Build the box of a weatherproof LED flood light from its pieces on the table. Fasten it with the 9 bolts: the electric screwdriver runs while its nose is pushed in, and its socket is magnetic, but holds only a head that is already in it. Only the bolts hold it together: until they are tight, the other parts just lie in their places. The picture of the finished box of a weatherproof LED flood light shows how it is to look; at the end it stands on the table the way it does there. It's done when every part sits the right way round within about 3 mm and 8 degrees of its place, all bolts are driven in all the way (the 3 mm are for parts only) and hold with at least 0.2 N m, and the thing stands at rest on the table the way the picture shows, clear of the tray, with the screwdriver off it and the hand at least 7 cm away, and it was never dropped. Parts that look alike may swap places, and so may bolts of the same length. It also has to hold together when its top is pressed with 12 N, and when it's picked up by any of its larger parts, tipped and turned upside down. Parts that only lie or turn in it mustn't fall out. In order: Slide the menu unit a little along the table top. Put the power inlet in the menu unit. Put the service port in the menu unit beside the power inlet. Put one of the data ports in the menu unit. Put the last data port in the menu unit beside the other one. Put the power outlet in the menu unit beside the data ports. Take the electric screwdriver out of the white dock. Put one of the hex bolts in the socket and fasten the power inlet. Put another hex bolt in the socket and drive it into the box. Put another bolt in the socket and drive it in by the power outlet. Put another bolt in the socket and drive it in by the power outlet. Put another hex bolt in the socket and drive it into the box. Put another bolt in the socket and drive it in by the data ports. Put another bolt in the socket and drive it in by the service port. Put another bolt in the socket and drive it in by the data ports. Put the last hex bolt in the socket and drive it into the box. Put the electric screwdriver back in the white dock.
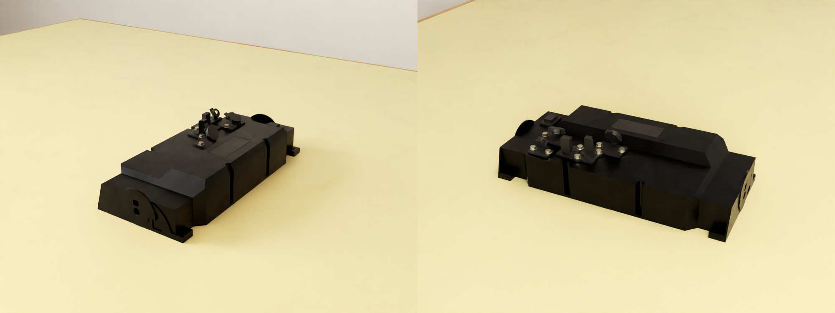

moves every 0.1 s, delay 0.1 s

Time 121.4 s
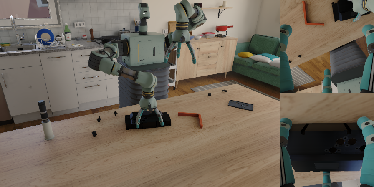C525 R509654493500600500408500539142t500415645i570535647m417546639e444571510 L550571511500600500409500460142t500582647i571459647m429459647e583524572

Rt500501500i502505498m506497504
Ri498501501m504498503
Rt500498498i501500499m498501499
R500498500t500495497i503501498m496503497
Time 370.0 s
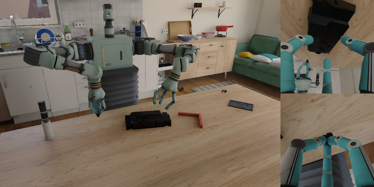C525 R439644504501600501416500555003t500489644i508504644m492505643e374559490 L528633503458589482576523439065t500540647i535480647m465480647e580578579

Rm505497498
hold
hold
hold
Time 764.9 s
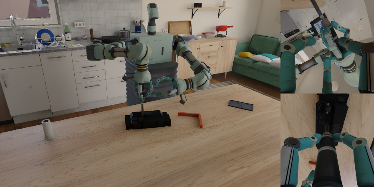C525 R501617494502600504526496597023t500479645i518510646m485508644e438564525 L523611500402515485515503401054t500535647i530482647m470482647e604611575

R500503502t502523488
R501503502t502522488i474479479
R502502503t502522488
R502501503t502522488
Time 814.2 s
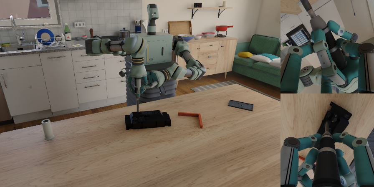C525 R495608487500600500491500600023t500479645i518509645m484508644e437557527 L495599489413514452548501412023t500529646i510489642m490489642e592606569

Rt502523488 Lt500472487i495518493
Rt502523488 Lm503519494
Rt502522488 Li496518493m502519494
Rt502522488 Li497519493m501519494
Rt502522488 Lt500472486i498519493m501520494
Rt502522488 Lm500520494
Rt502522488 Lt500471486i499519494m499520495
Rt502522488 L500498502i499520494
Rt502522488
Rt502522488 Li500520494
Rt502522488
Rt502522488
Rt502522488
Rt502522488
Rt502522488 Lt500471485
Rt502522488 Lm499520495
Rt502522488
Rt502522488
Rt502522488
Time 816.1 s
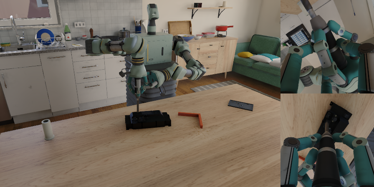C525 R495608487500600500491500600023t500479645i518509645m484508644e437557527 L495599490413514452548501412023t500529646i510490642m489490642e592606569

Rt502522488 Lt500470485
Rt502522488
Rt502522488 Lm498519496
Rt502522488
Rt502522488
Rt502522488
Rt502522488
Rt502522488
Rt502522488
Rt502522488
Rt502522488
Rt502522488
Rt502522488
Rt502522488
Rt502522488
Rt502522488
Rt502522488
Rt502522488
Rt502522488
Rt502522488
Rt502522488
Rt502522488
Rt502522488
Rt502522488
Rt502522488
Rt502522488
Rt502522488
Rt502522488
Rt502522488
Rt502522488
Rt502522488
Rt502522488
Rt502522488
Rt502522488 Li501520494
Rt502522488
Rt502522488
Rt502522488
Rt502522488
R501498502t501520490i475483483m516490490
Rt501510496i489490494m508495496
Rt500499500i501500500m499500500
Rt500498500i502500500m499501500
Rt500497500i502501500m498501500
Rt500497500i503501500m497502500
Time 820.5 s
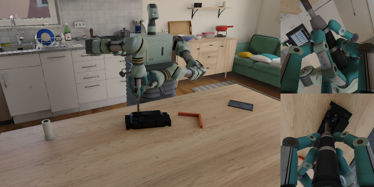C525 R496608487500600500491500600028t500476646i520510646m483509644e437557527 L495600489413514452548501412023t500529646i510490642m489490642e592607569

hold
Ri503502500m497502501
Rt500499500i503503500m496503501
Rt500498500m496503501
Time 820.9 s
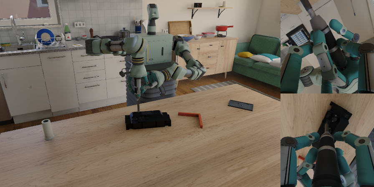C525 R496608487500600500491500600034t500473646i523512646m480510645e437557527 L495600489413514452548502412023t500529646i510490642m489490643e592606569

Rm496503501
hold
R501497502m498502501
R500497501499500501500t500499501i500501501
R500498500497500503500
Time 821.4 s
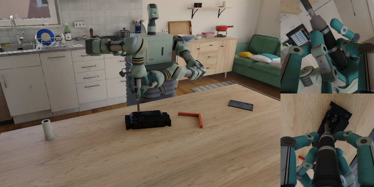C525 R496608487500600500491500600040t500472646i525514646m475514646e437557527 L495600489413514453548501412023t500529646i510490642m489490643e592606569

R499499500
R500499500498500503500
R500499501499500501500
R500501501
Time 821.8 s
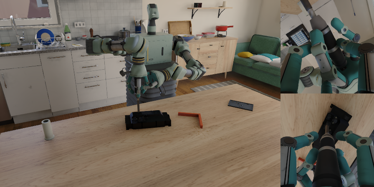C525 R495608487497600498491502600042t500471647i525515647m475514646e438556526 L495599489413514453548501412023t500529646i510490642m489490643e592606569

R500502502
R500502502
Lm498520495
Li500519494
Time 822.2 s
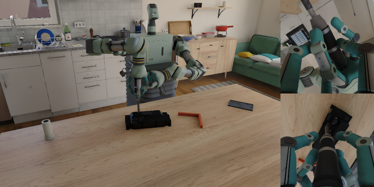C525 R495608487497600497491503600042t500471647i525515647m475514646e438557526 L495600489413514453548502412023t500529646i511490643m490490643e592606569

Rt500507500i494496500m504498501
Rt500510499i492495499m508496500
Rt500508497i490494496m510495497
Rt500516493i479488489m521488489
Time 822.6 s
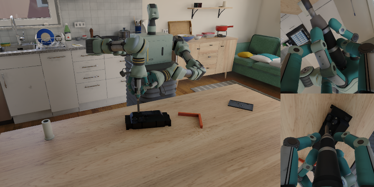C525 R495608487497600497491503600030t500478647i520511647m479512647e438557526 L495600489413514453548502412023t500529646i511490643m490490642e592607569

Rt500523488i472484481m527484482
Rt500523488i472484481m527484482
Ri473484482m526485483
hold
hold
hold
R501498501
hold
Ri474484482
Rm526484483
R500499502
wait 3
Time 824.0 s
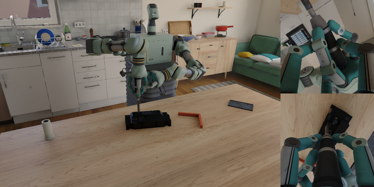C525 R495608487497600497491503600024t500480645i517510645m483510645e438557526 L495600489413514452548501412023t500529646i511490642m490490642e592606569

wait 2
Lt500484494i499509498m500509498
Lt500501500i499500500m501500500
Lt500502500i501499500m499499500
Rm525484483 Lt500502500i503499500m497499500
Ri474484482 Lt500503500i504498500m495499500
Lt500507500i513494502m486495502
Lt500507500i514494503m481494503
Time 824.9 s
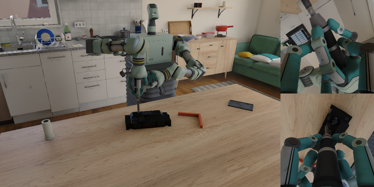C525 R495609487497600497491502600024t500480645i517509645m483510645e438557526 L495599489413514452548501412029t500533647i513489643m488488642e592606569

Lt500503500i513495503m484495503
Lt500498500i508498502m487496503
Lt500496500i505499501m489497502
Lt500496500m489497502
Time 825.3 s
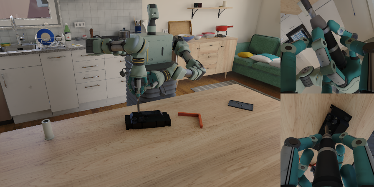C525 R495608487497600497491502600024t500480645i517509645m483510645e438557526 L495600489413514452548501412051t500538647i527483646m475484645e592607569

Lt500498500m490497501
Lm490497501
L501496503t500501500
L502496504m491498501
L503496504m491498501
L505496505m491498501
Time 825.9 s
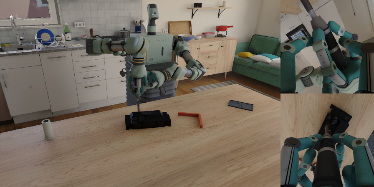C525 R495608487497600498491502600024t500480645i517509645m483510645e438556526 L496600490413514452548501412053t500535647i530483646m471483647e592607569

L509495507m491498501
L514495510
L519494513
Rm525483483 L523495514
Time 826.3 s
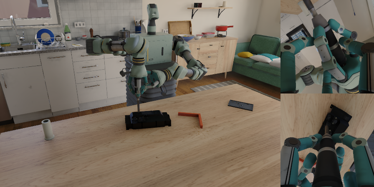C525 R495608487497600498491502600024t500480645i517509645m483510645e438556526 L498599491413514452548501412055t500535647i530483646m469481647e595607570

L526494516m494500500
L527496516m500501499
L527496517m506501499
Ri474483482 L525496516m507501499
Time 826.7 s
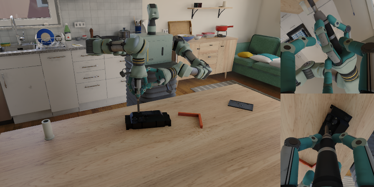C525 R495609487497600497491502600024t500480645i517509645m483510645e438557526 L506597495413514452548501413059t500535647i530483646m462481648e604607573

L523495515
L518496512m503501500
L511497508
hold
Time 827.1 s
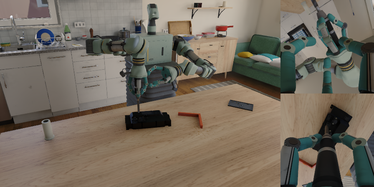C525 R495609487497600497491502600024t500480645i517509645m483510645e438557526 L514596500413514452548501413055t500535647i530483646m469482647e612607577

hold
hold
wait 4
Rm524483483
hold
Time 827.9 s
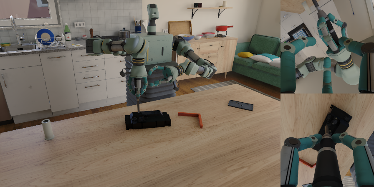C525 R495609487497600497491502600024t500480645i517509645m482510645e438557526 L515596500413514452548501412054t500535647i530483646m469482647e613608578

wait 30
Rm524482483
hold
hold
Rm524483483
hold
hold
hold
hold
hold
hold
hold
hold
hold
hold
hold
Ri475483481
hold
hold
hold
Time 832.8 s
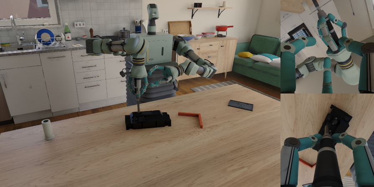C525 R495609487497600497491502600023t500480645i517509645m482510645e438557526 L515596500413514452548501412054t500535647i530483646m469482647e613608578

hold
hold
hold
hold
hold
hold
hold
hold
hold
hold
hold
Ri475482481
hold
Rm524483484
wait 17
Rm523482484
hold
Rt500523488
hold
hold
hold
hold
hold
hold
hold
hold
hold
hold
hold
hold
Ri475483482
hold
hold
hold
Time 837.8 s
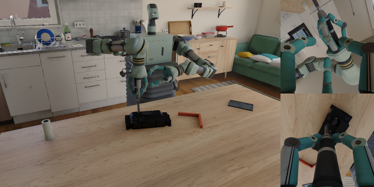C525 R495609487497600497491502600024t500479645i517509645m482509645e438557526 L515596500413514452548501412054t500535647i530483646m469482647e613608578

hold
hold
hold
hold
hold
hold
hold
hold
hold
hold
hold
hold
hold
hold
hold
hold
hold
hold
hold
hold
hold
hold
hold
hold
hold
hold
hold
hold
hold
hold
hold
Rt500523487
hold
hold
hold
hold
hold
Rm523483484
hold
hold
hold
hold
hold
hold
hold
hold
hold
Ri476482482
hold
hold
hold
hold
hold
hold
hold
hold
hold
hold
hold
hold
hold
hold
hold
Ri475483482
hold
hold
hold
hold
hold
hold
hold
hold
hold
Rt500524487
hold
hold
hold
hold
hold
hold
hold
hold
hold
hold
hold
hold
Ri476483482
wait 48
R502496502 L503499503499500499500t500498500i498501500m503501500
R504493504 L509501505498500497500t500495499i494504499m507504498
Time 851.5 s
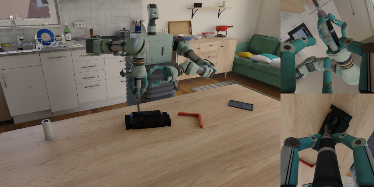C525 R495609487497600497491502600024t500479645i517509645m482509645e438557526 L515596500413514452548501412054t500535647i530483646m469482647e613608578

R510490509501500498500 L520504509497501494500t500491498i489506497m512507497
R520489517502499496500 L533507514495502489500t500499500i500500501m500501500
R531491525503499493500 L545511518494503485500t500501501i501500501m499500501
R541496532504499491500 L552514521492504482500t500498500i498501500m502501500
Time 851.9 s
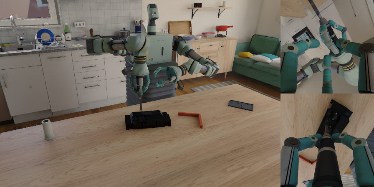C525 R499606490500600499491501600024t500479645i517509645m482509645e439556526 L523599503414520453547494412040t500530646i524486646m476487645e618606580

R546500536505499489500 L555515521492505481500t500492498i491506497m509505497
R547503538505499489500 L555515521492506481500t500490497i488507495m512507495
R547504538505499489500 L555514521493506481500t500494499i493504498m507504498
R547504537505499489500 L554514522493506481500t500494499i493504498m507504498
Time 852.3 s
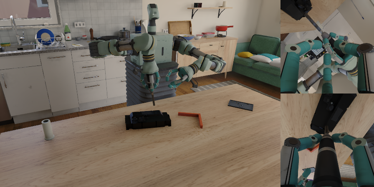C525 R515607502511599504489497599024t500479645i517509645m482509645e442560524 L542605510417534455539476411024t500523644i516491643m484491643e632601589

R547503537505498488500 L554513522493507481500t500504503i507496504m493496504
R547503537505498488500i476483483 L554514523493508481500m492495504
R547503538505499488500 L555514522493509481500t500504502i505497503m495497503
R548503538505499488500t499524486 L555515521494509481500t500497499i496502499m504502499
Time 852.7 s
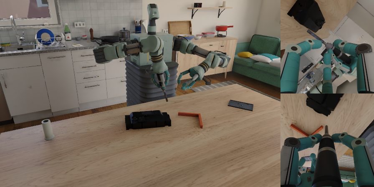C525 R532609514524596510487493599024t500479645i517509645m482509645e449566521 L560610517423548458524461411031t500525647i520489646m480489646e642596599

R548503537505499488500 L556515520494510481500t500492497i489506496m511506496
R548504536505499488500 L556515520495510481500t500491497i488507495m512507495
R546505535505499489500 L556515520495511482500t500495498i494504497m506504497
R544505535505499489500t499524487 L555516520495511482500t500495499i495503498m505503498
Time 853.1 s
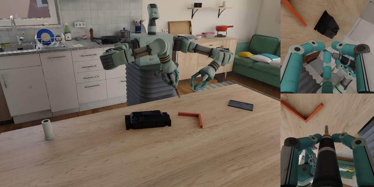C525 R549611527537591516485489598023t500479645i517509645m482509645e458573519 L580616524431562462504451413012t500517644i511494642m489494642e650591608

R538504531504499490500 L555515519495512482500t500496499i496502499m504502499
R529502525503499492500t499524487 L555515518496512482500
R518500516t499524487 L555514518497512482500t500499500i499500501m501500501
R508499508t499524487 L555514518497513482500t500498500i497501500m503501500
